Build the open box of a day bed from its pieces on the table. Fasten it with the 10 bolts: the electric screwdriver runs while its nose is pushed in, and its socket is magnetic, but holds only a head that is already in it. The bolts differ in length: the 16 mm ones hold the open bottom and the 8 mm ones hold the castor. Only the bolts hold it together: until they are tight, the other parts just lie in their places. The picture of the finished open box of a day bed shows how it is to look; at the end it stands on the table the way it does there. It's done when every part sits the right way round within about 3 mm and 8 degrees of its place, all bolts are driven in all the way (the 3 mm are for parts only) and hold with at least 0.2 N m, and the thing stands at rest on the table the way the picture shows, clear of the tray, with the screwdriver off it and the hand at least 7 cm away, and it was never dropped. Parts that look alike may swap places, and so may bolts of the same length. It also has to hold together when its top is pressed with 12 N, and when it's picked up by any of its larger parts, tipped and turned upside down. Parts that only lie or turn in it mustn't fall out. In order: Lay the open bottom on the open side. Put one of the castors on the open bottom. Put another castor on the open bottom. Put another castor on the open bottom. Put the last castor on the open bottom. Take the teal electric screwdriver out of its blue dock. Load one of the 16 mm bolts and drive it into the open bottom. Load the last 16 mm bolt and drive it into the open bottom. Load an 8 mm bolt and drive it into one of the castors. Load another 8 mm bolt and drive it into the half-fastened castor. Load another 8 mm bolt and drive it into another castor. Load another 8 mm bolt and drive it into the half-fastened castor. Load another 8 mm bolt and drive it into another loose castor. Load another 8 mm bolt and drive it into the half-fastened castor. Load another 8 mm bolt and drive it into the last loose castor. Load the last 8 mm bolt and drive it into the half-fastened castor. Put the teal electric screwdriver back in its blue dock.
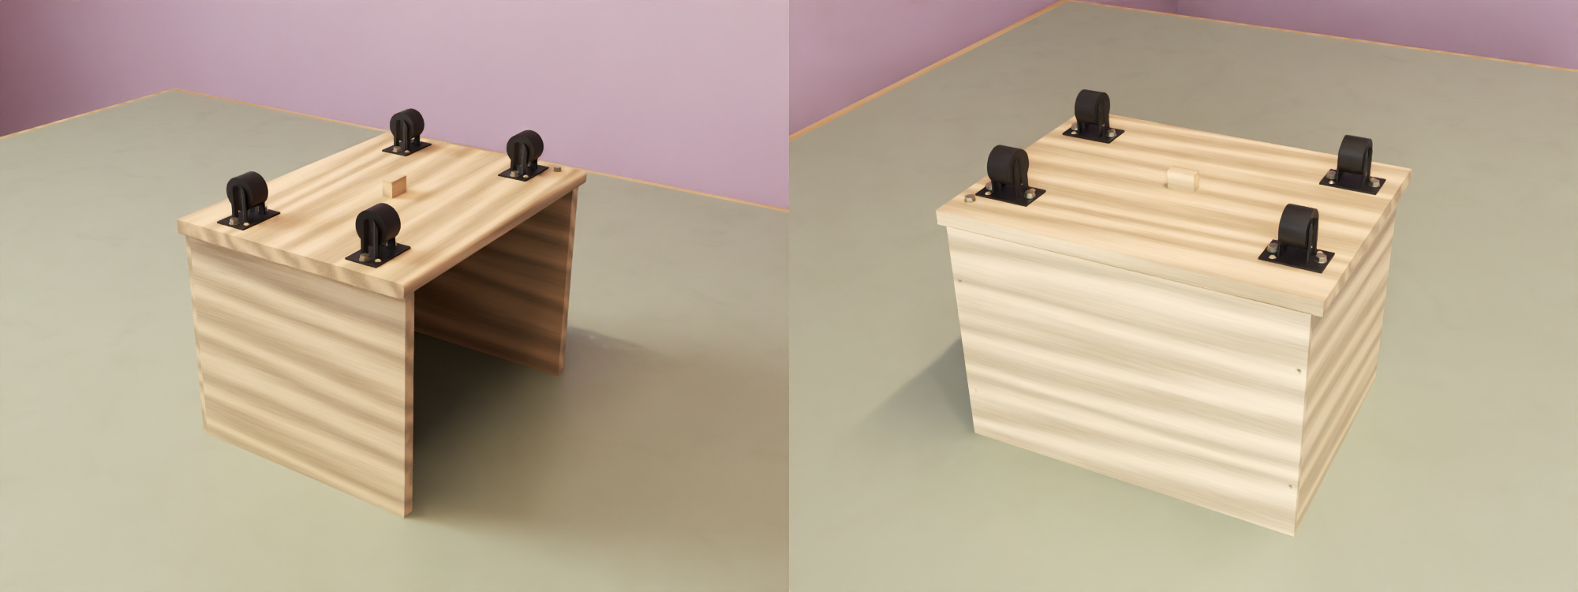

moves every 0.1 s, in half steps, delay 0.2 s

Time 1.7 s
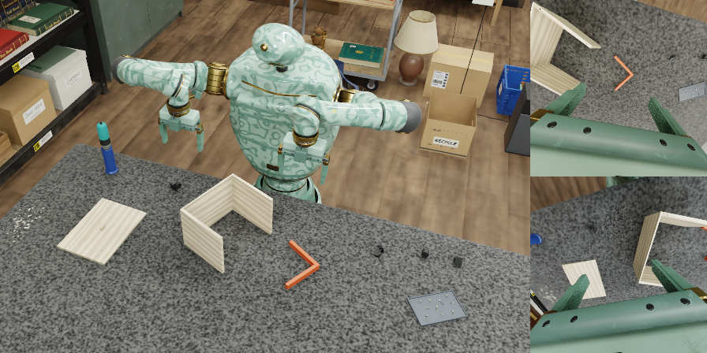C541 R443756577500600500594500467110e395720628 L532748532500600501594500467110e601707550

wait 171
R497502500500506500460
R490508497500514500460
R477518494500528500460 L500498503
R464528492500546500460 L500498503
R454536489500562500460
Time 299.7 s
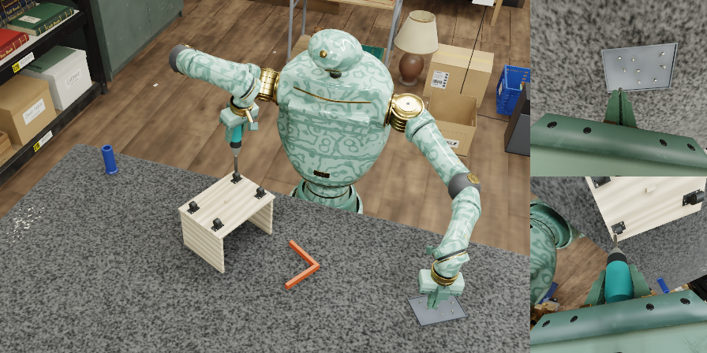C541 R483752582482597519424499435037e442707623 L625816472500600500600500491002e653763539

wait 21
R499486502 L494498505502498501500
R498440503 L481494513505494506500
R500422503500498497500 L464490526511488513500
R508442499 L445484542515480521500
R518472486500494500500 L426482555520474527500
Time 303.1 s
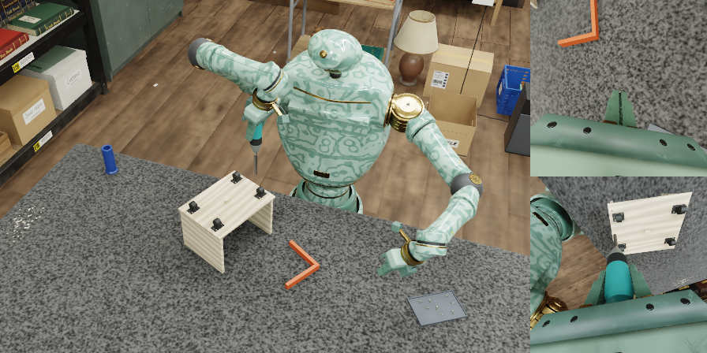C541 R502737563478597514447500415037e465694604 L586806498452583528584534543002e656766541

R578500426497464500500 L406470566543476526500
R570502430497468500500 L406470566546478525500
R559504442498474499500 L406468566546480525500
R543506457498480499500 L407468564546482525500
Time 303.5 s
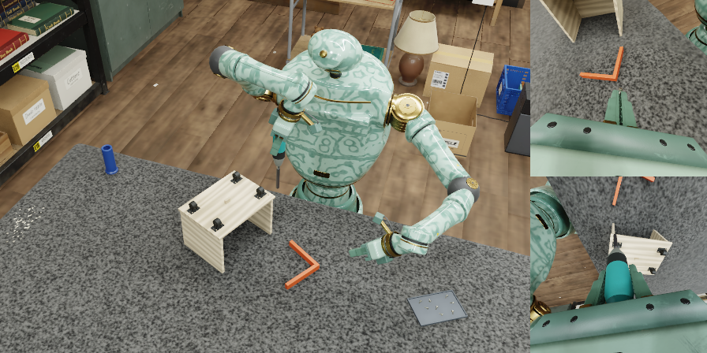C541 R518737547475597507471500404037e484693593 L566800512432562539568532566002e654771542

R527508473497488500500 L406466566547486524500
R512506487 L410466563546488521500
R504504495500498500500 L415464560545490520500
L423464553537492517500
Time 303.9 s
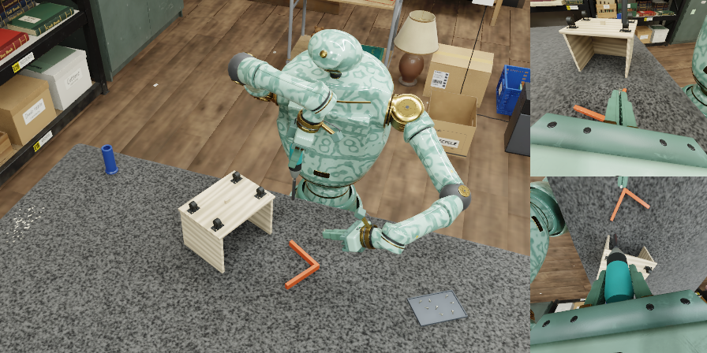C541 R527739538475597504483499401037e491695588 L546794525419535547555517582002e648779543

L438468542528494513500
L458476531517496507500
L474482519
L487488511
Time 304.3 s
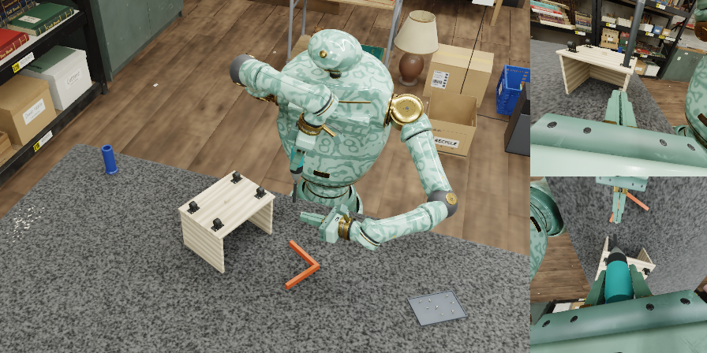C541 R527740538475597504484500401037e492695588 L532787535414515549550501587002e642785544

L495494504
hold
hold
hold
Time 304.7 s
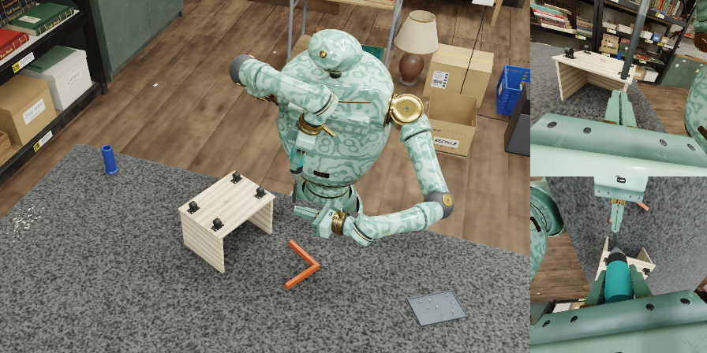C541 R527740538475597504484500401037e492695588 L529785537414514549550500587002e641784543

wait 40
R502498501
R503502500
R507506497
R507508497
R506510499
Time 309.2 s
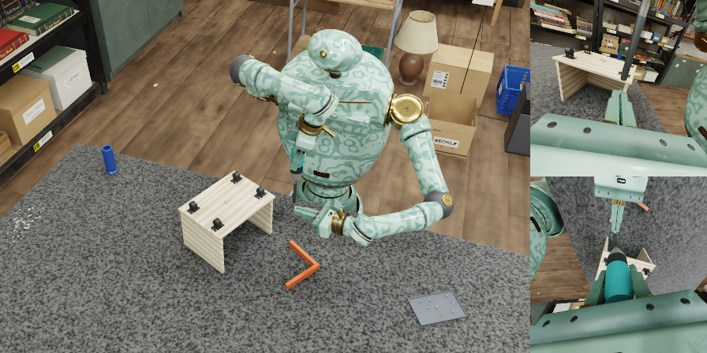C541 R527741537475597504484500401037e492696588 L529785537414514549550500587002e641784543

R503510500
R500506500 L500498503
R500502500
R500500500
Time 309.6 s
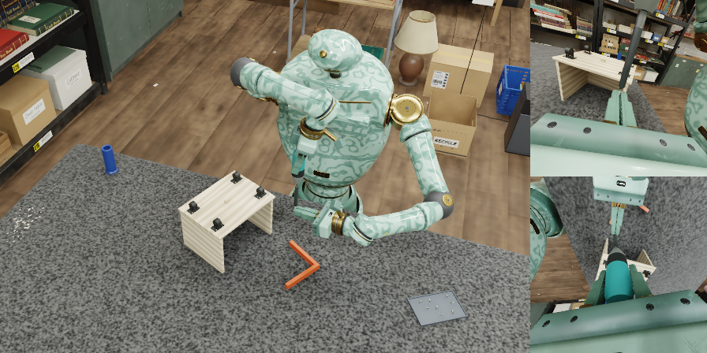C541 R528743537475597504484500401037e492698587 L529785537414514549550500587002e641784543

R503500502
R505500504
R501500506
R496500505
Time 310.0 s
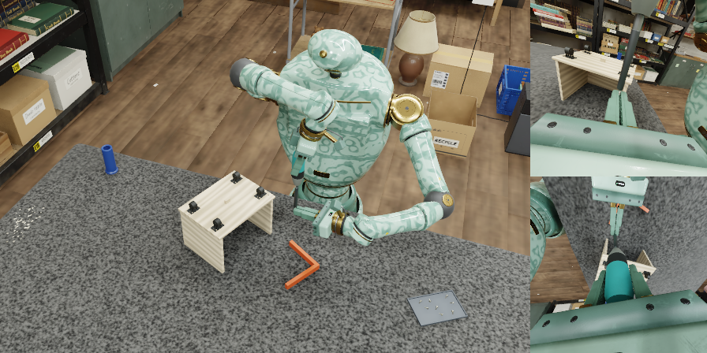C541 R528744537475597504484500401037e492698586 L529785537414514549550500587002e641784543

R497500500 L500496500502500501500
R501500496
R504500501
R505500506500504500500
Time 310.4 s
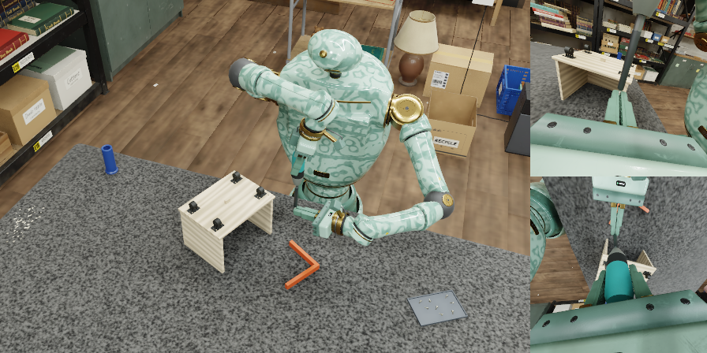C541 R528744537475597504484500401037e492698586 L529785537414514549550500587002e641785543

R503500507500518500500
R499500504500536500500
R500500503500550500500
R501502506500558500500e501516488
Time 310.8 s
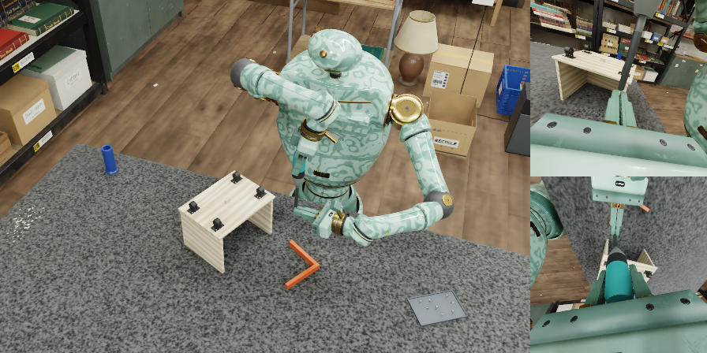C541 R528744537475597506475500403037e493698586 L529785537414514549550500587002e641784543

R503500507500564500500 L500496503
R504500505498570499500
R504500505498572499500
R505500504498572499500
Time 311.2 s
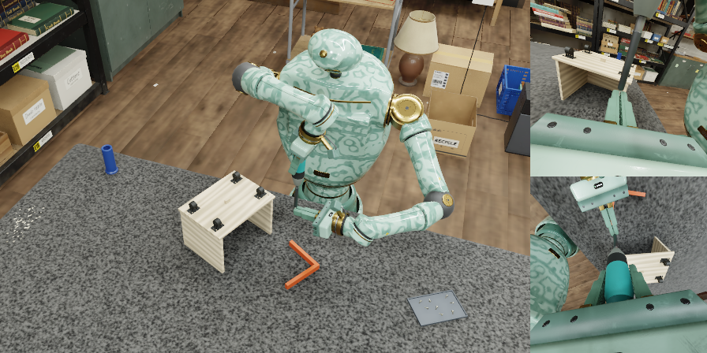C541 R529744538480597516436500423037e494701584 L529785537414514549550500587002e641784543

R505498504500574500500
R505500504500570500500
R505500504498564499500
R503498502500558500500
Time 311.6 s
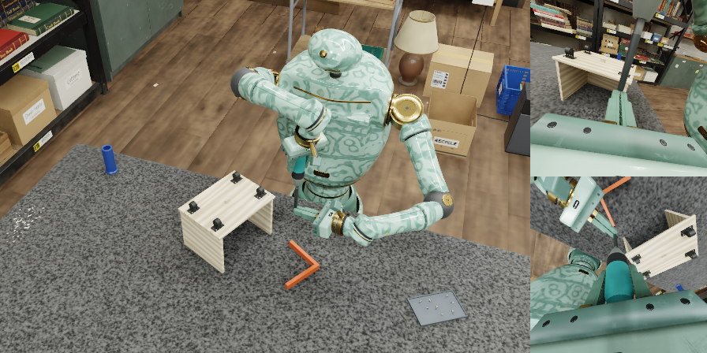C541 R530744538491597524406500466037e491704582 L529785537414513549550500587002e641784544

R504498501500550500500
R504498501500540500500
R503500502500526500500
R502498501498516499500
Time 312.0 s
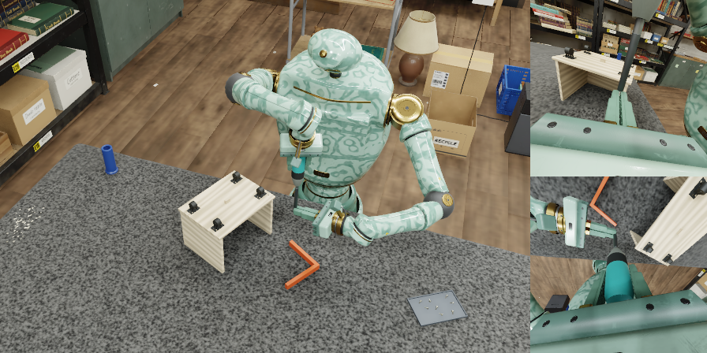C541 R530744538501597526400500505037e488707581 L529785537414513549550500587002e641784544

R502498501498508499500
hold
hold
R502498501500500500500
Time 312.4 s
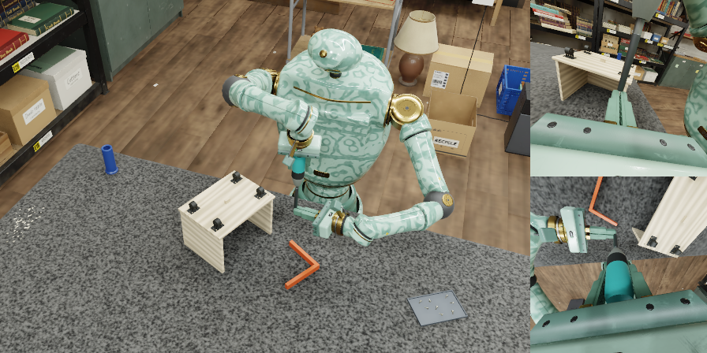C541 R531744538504597526401500516037e486708581 L529785537414513549550500587001e641784544

hold
hold
hold
hold
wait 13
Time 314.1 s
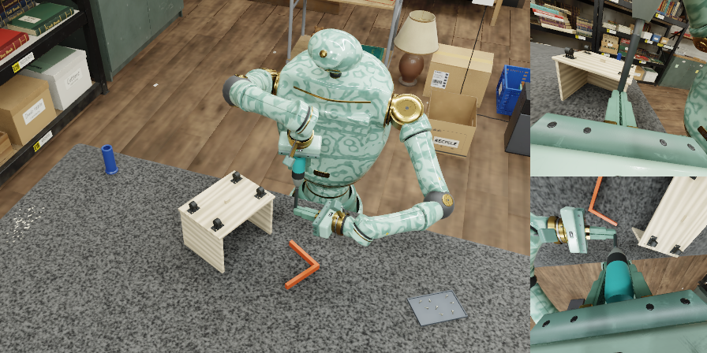C541 R531745538504597526401500516037e487708581 L529785537414513549550500587001e641784544

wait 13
R500498503498500499500
hold
hold
hold
hold
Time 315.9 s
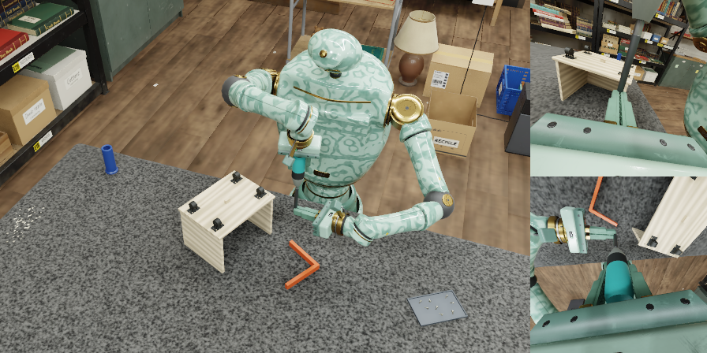C541 R531745538504597525401500516037e486709581 L529785537414513549550500587001e641784544

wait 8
L499500502500500500514
L499500502500500500510
hold
L502498501
R500492500
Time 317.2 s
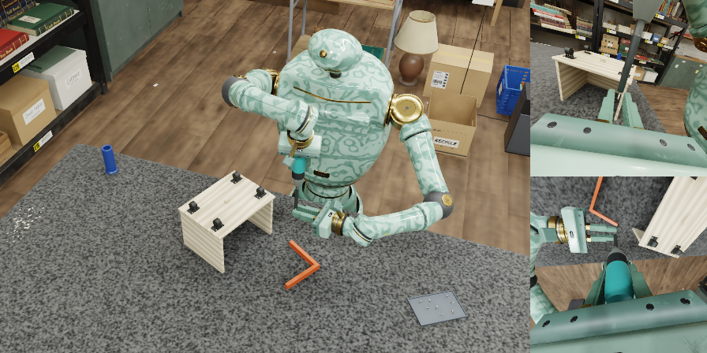C541 R531745538504597525401500516037e486709581 L529785537414513549550500587011e641785544

R500486500
R498478503500498500500 L503500500
R494468508500494500500 L510504497
R484464516499484502500 L521510491496500499503
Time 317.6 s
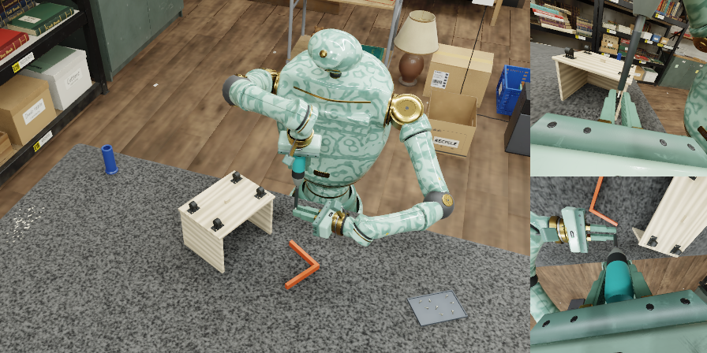C541 R531743538504597526401500516037e487707582 L529785537414513549550500587011e641785544

R474468526499472502500 L537518482487502498500
R462476536500456500500 L553524471474504496496
R449486547500442500500 L567530462459508492500
R443494552500434500500e448480539 L579534456445514490500
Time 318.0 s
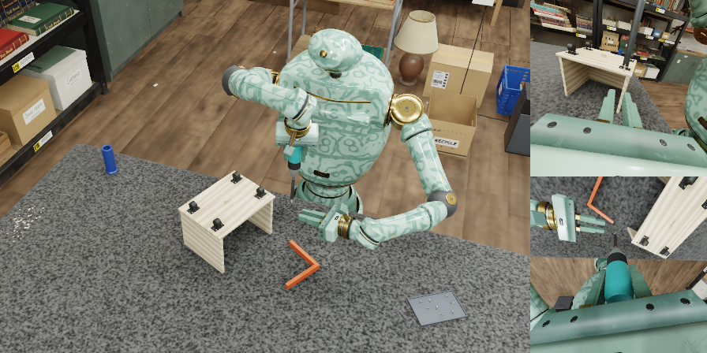C541 R525737543499597525400500496037e484701586 L537789533415519549551507586010e645783544

R444496554500432500500 L587534451438520490500
R449502547500438500500 L592536448435524488500
R456508540500448500500 L592536448434528485500
R468516531502462501500 L592538448436532483500
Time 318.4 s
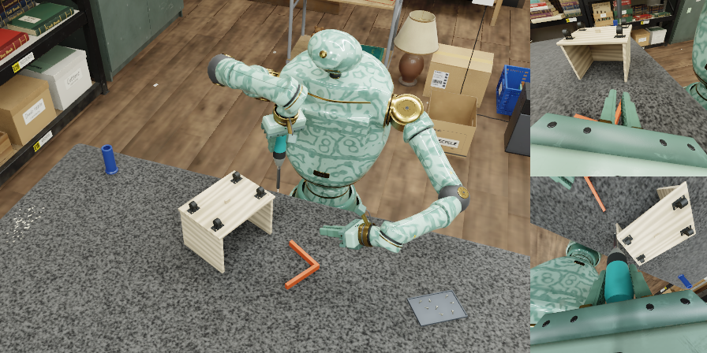C541 R514737553487597522413500451037e473697595 L554796522423545545562537569011e653777544

R482520519502480501500 L592538448438536483500
R491524509500492500500 L596538446440540481500
R498524503 L597534444441544480500
R502520501 L596532446446546476500
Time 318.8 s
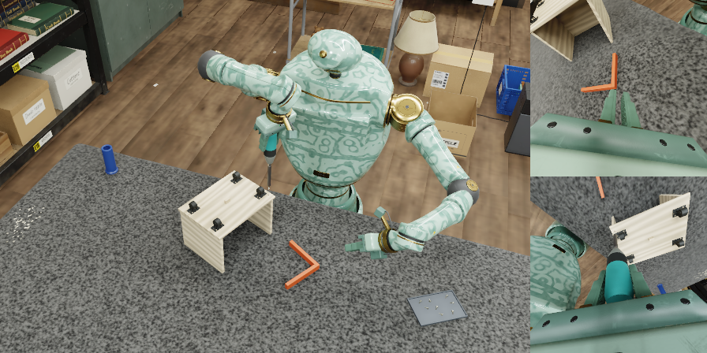C541 R509742558483597519424500435037e467699598 L574805511440572535580552530011e658771544

R502514501 L594532444451548475500
R502506501 L594530444454550475500
L594530444457552471500
L594528444461554469500
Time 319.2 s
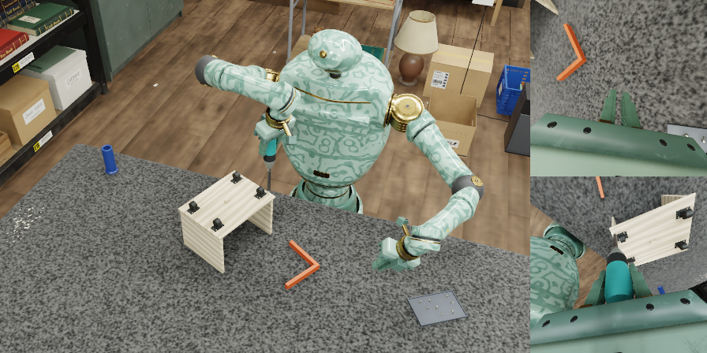C541 R509745558483597519424500435037e466701597 L594812499464591522590540483011e660768544

L593530446465556467500
L584532452471550469500
L568536460477540474500e498520506
R500498503 L550540472484528481500
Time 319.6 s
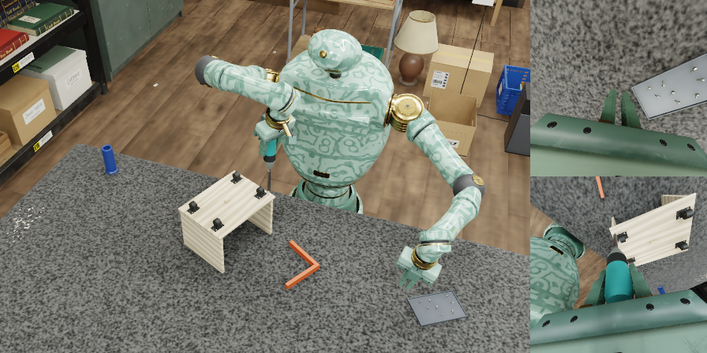C541 R509745558483597519424500435037e466701597 L614819488490599507581512443011e660769544

L529538484491516489500
L513530492
L502522497
L500512500498500499500
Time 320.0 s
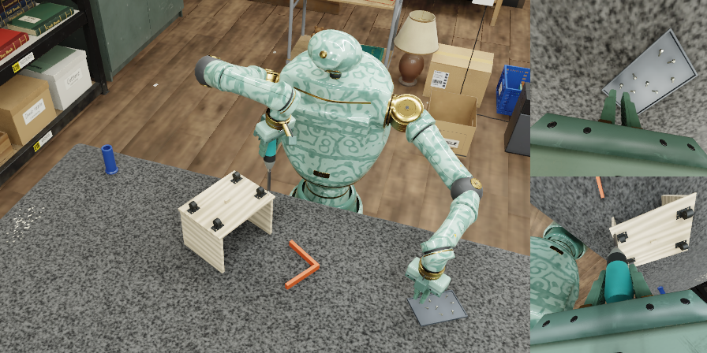C541 R509745558483597519424500435037e466702597 L621826484500600501573500431011e659773545

hold
hold
hold
hold
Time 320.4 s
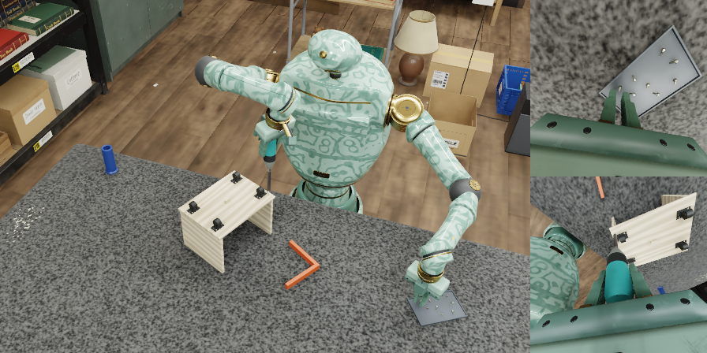C541 R509745558483597519424500435037e466702597 L621828484501600500573500431011e659773545

hold
hold
hold
hold
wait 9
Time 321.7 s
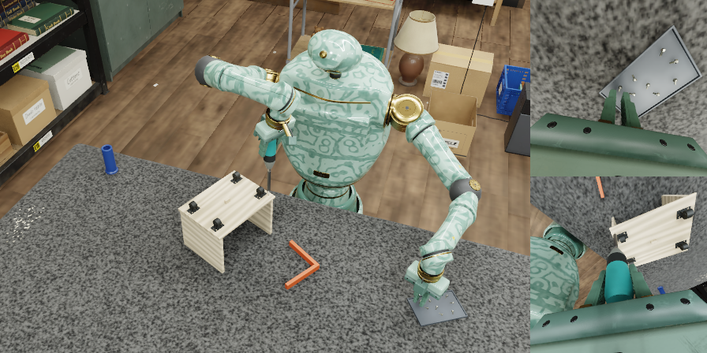C541 R509745558483597519424500435037e466702597 L621828484501600500573500431011e659773545

hold
hold
hold
hold
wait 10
